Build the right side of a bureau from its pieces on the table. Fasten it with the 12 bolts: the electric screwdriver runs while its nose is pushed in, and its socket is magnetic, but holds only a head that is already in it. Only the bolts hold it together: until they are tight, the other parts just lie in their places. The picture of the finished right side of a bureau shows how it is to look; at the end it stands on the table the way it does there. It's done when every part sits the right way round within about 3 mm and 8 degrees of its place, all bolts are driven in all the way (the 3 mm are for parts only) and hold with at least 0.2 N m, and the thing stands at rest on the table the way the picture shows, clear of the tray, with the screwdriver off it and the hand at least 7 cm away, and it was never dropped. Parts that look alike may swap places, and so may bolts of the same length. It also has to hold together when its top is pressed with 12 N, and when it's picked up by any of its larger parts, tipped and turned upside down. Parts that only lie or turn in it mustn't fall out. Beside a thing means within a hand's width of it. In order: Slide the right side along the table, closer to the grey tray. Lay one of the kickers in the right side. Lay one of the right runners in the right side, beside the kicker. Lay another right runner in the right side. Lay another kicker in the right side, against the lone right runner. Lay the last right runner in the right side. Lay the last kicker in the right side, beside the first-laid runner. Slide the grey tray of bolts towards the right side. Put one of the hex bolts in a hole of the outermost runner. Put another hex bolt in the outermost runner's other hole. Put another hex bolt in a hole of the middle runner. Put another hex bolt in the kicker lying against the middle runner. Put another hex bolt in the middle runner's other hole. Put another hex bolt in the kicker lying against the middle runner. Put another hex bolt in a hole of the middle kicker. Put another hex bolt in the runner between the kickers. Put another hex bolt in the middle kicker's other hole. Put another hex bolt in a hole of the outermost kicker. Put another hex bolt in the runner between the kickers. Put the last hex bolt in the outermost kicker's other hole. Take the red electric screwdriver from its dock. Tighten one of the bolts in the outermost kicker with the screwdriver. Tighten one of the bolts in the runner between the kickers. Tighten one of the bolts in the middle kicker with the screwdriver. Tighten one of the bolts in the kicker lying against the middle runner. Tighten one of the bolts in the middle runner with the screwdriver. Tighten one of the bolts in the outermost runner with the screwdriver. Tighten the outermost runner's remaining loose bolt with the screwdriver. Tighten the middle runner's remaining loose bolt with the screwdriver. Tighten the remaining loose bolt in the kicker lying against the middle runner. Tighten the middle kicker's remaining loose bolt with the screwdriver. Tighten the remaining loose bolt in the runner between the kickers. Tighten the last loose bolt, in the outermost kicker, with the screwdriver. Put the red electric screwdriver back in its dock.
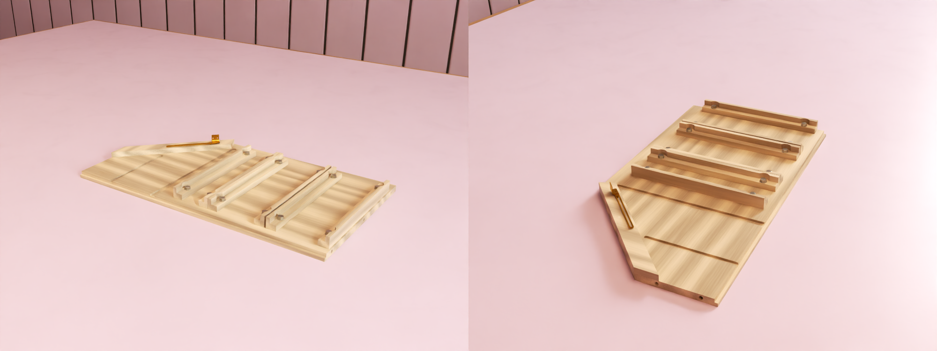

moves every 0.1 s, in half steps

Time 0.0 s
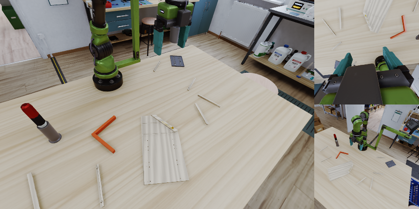C549 R517560365500600500419500442094e456519410

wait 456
R500502500500500500494
R500516498500498500500
R501534494500496500480
R501560487500494500500
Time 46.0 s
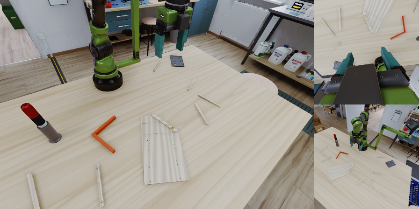C549 R517564365500600500420500440078e455518410

R501582485500492500484
R500596484500490500500
R500602484500488500486
R500604484500488500500
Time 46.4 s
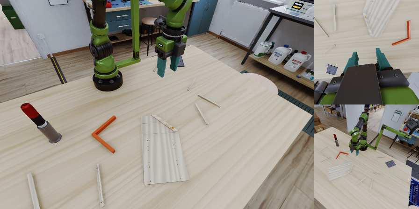C549 R517581362500600500423500436055e456519408

R500602484500488498493
R500600482500490498500
R500600484500490500500
R500600484500490500500
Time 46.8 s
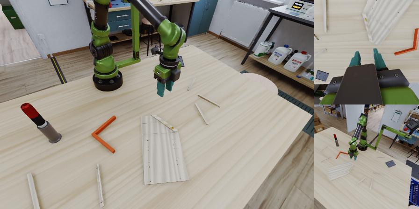C549 R517606358500600501430500429041e461521403

R500600484500488500500
R498598484498490500500
R499592486498490499500
R500572490
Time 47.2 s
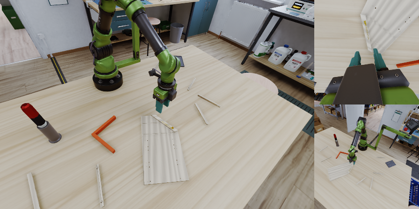C549 R517628354500600500435500424041e468526396

R501548496500496500500
R500526500
R500508500
hold
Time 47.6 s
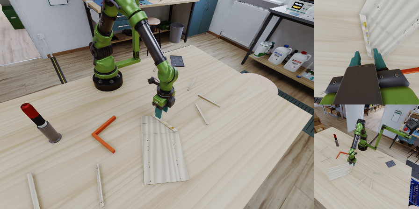C549 R517635354500600500437500422041e471529393

hold
hold
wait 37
R498508500500500500493
R494522499
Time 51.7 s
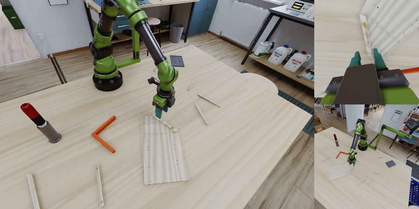C549 R517635354500600500437500422041e471529393

R488532501500502500486
R486538503
R488534503500500500495
R494526501
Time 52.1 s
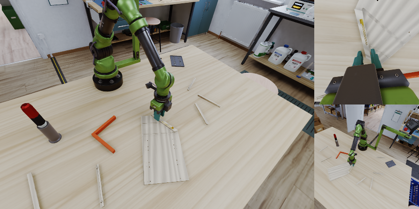C549 R515642354500600500436500423027e473531391

R498518500
R498516500
R500512500
hold
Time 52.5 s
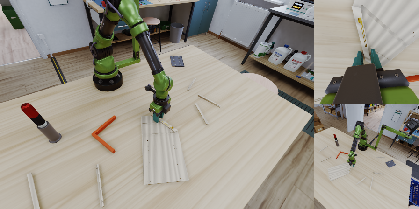C549 R514646354500600500436500423027e474532389

hold
R500500500500500500474
hold
hold
hold
